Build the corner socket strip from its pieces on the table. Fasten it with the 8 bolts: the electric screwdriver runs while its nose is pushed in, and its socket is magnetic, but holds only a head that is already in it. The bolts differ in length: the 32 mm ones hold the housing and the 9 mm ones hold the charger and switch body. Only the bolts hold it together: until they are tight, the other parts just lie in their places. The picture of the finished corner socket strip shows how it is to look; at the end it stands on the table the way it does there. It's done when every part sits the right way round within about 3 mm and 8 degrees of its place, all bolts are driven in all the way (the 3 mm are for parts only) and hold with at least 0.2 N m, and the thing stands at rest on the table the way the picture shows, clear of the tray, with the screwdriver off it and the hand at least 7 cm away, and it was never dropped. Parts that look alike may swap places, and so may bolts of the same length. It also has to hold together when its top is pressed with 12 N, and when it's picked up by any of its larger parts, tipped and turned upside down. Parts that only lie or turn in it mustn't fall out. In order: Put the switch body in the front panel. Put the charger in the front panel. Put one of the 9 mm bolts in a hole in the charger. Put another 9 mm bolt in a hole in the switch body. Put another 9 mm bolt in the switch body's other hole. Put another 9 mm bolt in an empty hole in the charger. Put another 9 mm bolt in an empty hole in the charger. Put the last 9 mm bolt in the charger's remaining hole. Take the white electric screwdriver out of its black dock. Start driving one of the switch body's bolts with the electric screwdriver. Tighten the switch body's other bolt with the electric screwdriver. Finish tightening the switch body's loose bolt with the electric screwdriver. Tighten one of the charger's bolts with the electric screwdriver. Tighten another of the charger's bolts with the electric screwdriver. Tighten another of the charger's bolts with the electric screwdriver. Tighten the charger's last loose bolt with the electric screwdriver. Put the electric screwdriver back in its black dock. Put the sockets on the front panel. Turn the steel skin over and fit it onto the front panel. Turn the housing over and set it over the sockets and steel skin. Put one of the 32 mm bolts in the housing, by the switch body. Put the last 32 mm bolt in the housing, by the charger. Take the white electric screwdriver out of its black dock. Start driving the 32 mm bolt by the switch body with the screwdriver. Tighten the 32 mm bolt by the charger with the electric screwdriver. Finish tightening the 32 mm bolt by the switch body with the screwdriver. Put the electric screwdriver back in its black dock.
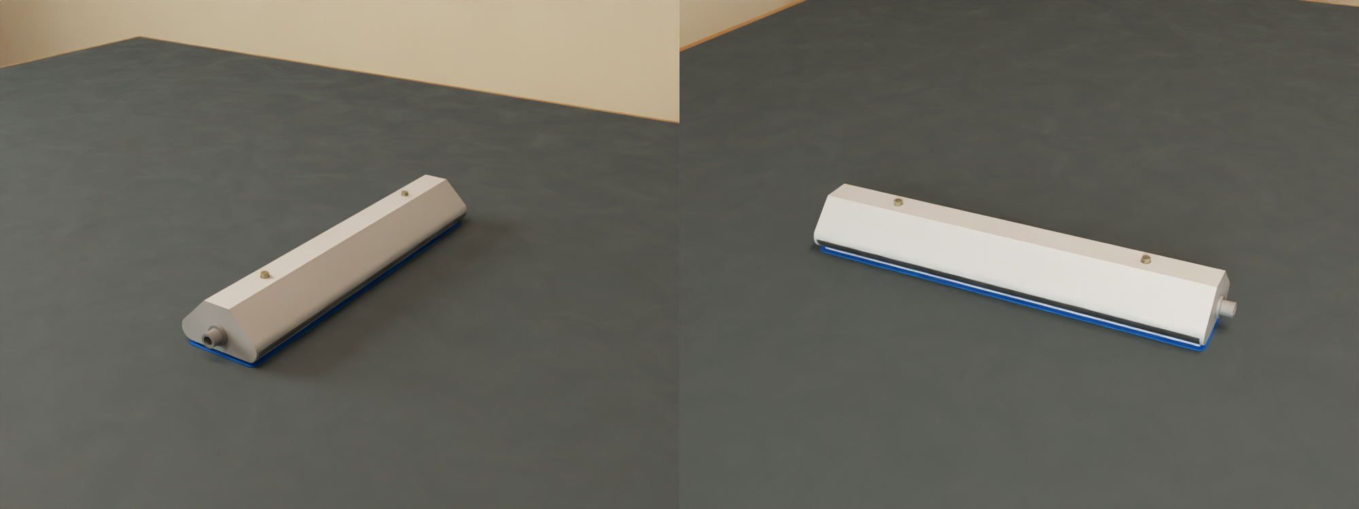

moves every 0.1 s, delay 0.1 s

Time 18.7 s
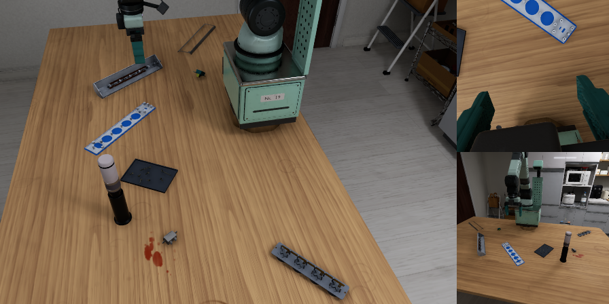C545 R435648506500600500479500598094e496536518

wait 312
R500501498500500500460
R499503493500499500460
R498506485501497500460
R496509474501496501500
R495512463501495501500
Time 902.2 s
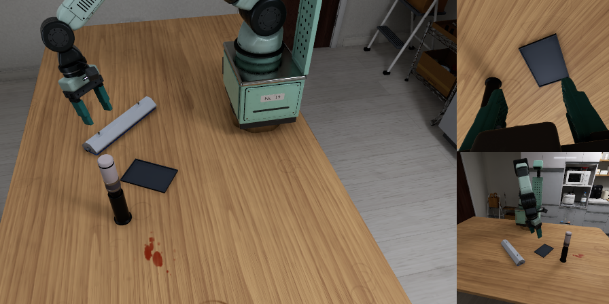C545 R414665449523596487552499586062e459568498

R512485456504501507500
R514488457504501506500
R516489456504501506500
R517490457503501506500
R519488455503501507500
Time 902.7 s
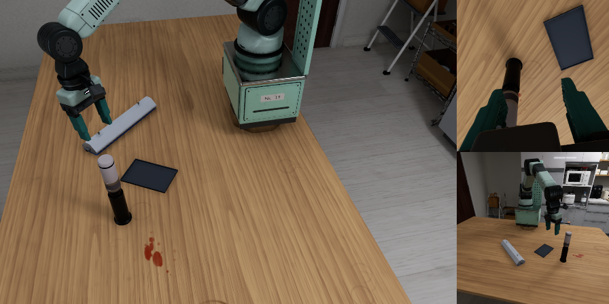C545 R420657426511599494553499585062e468567482

R518488459503501506500
R518490463503501505500
R513496472503501504500
R507506485
R502509496500500501500
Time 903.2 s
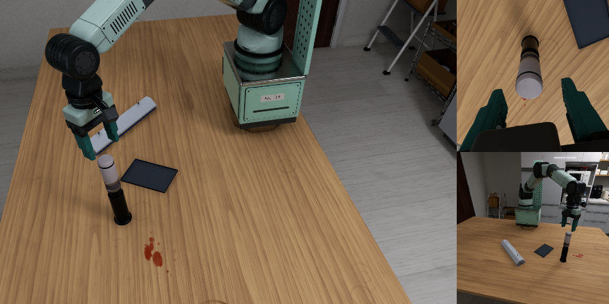C545 R429652405501600500555500584062e477572467

R500506500
R500501500
hold
hold
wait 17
R500504500e496502502
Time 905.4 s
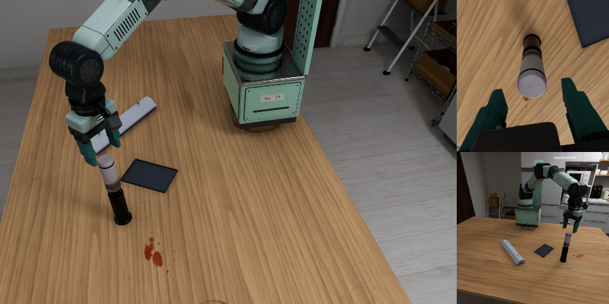C545 R430655404500600500555500584062e477573466

R500511500
R500517500
R501518499
R500519500
R500519501
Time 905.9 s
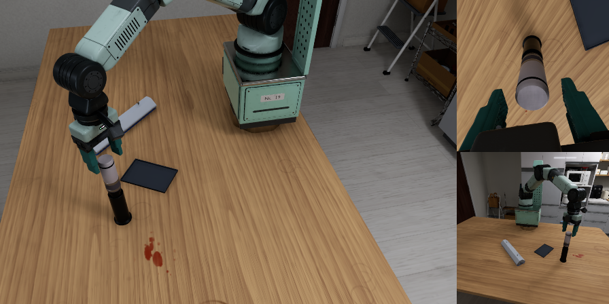C545 R430662404500600500555500584062e475575466

R500520500
R500521499
R500521499
R500519500
R500518500
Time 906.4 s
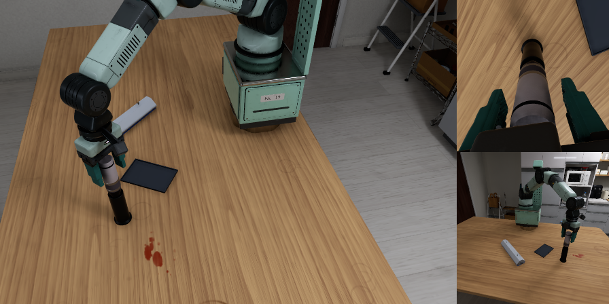C545 R430673403500600500555500584062e474580464

R500517501
R499512501
hold
hold
R500500500500500500463
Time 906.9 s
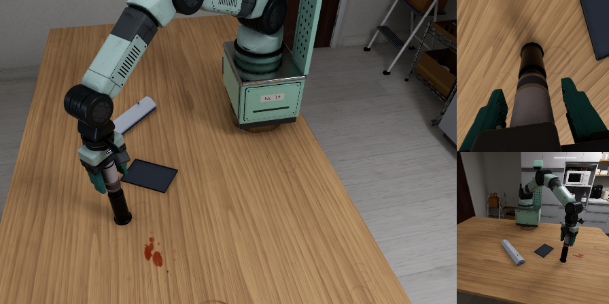C545 R430679404500600500555500584062e473583463

hold
hold
hold
hold
hold
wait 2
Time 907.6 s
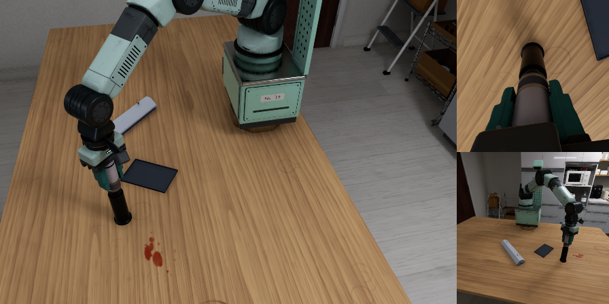C545 R430679404500600500555500584036e473583463

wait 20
R500495500
R500487500
R500475499
R500463498
R500456498
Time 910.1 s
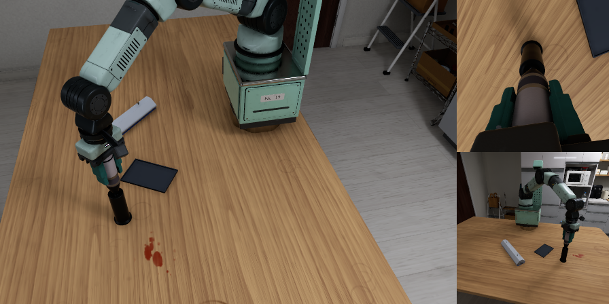C545 R430672404500600500555500584036e473581463

R500452498
R497456504
R491459513
R484471526
R478487537
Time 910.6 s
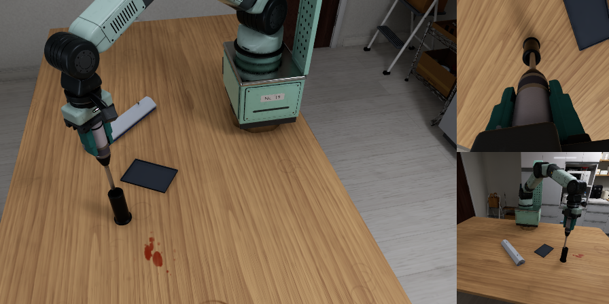C545 R427650407500600500555500584036e476571468

R473497544
R472500547
R473502546
R474504546
R476505546
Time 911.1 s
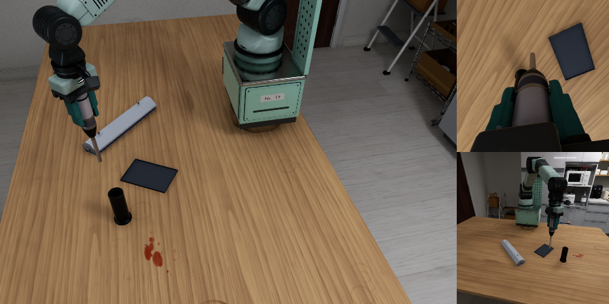C545 R414649431500600500555500584036e472564481

R478506546e489494525
R481509547
R483511547
R484512547
R485514549501500500500
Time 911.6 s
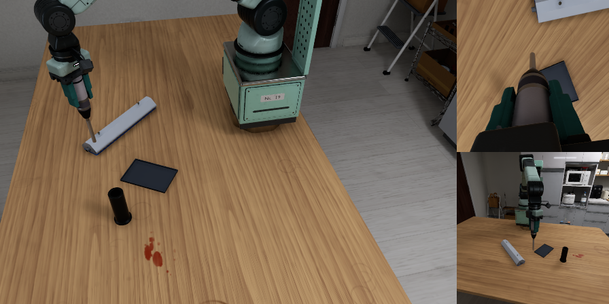C545 R403654456500600500555500584036e467561494

R487514543
R488512540
R491509533
R495505524
R498502514
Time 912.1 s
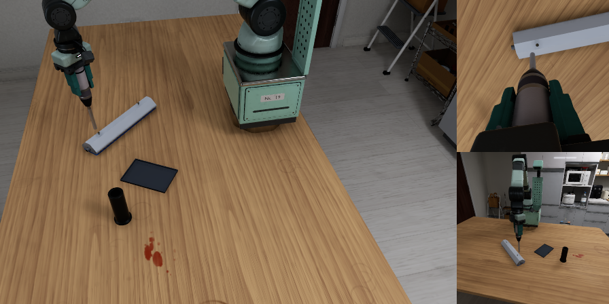C545 R398661477500600500555500584036e462561504

hold
hold
hold
hold
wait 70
R500505501
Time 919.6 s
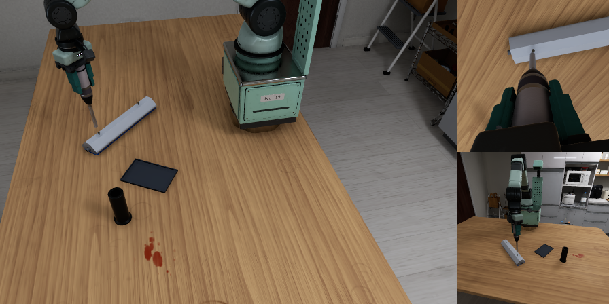C545 R397662479500600501555500584036e462561505

R500512502499500499500
R500516502
R500509501
R500503500
hold
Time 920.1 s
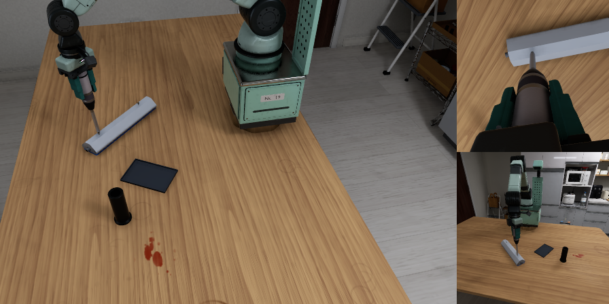C545 R397667480501600500555500584036e460563506

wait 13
R500500500
R501503500
R501506501
R501508501
R501508501
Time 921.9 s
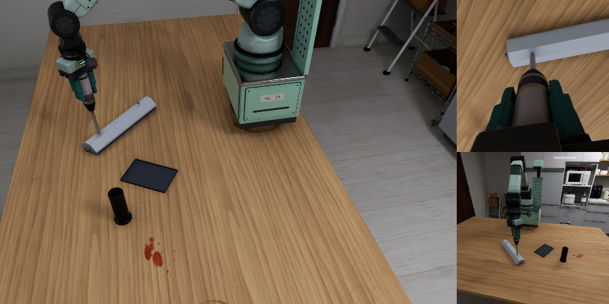C545 R397669480501600500555500584036e460564505

R500507500
R500505500
hold
hold
R501504500
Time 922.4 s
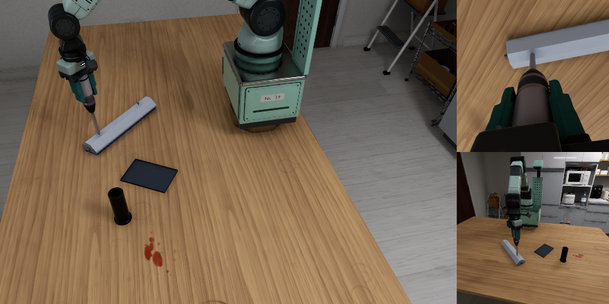C545 R397670480501600500555500584036e459565505

hold
hold
hold
hold
hold
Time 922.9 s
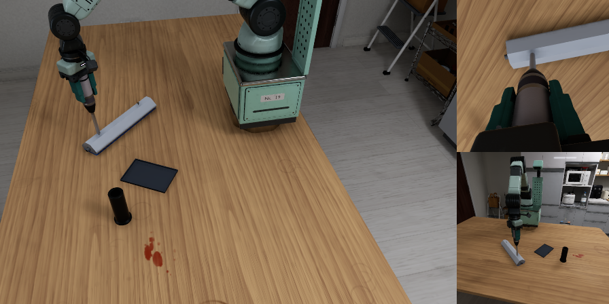C545 R397670480501600500555500584036e459565505

hold
hold
hold
hold
hold
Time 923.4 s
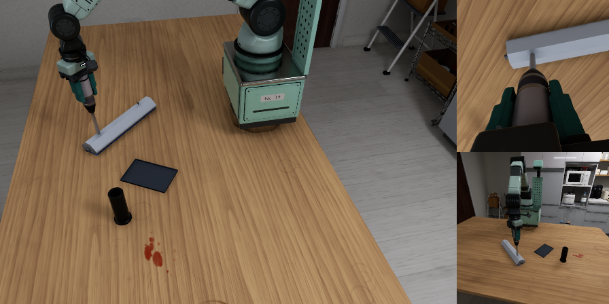C545 R397670480501600500555500584036e459565505

hold
hold
hold
hold
hold
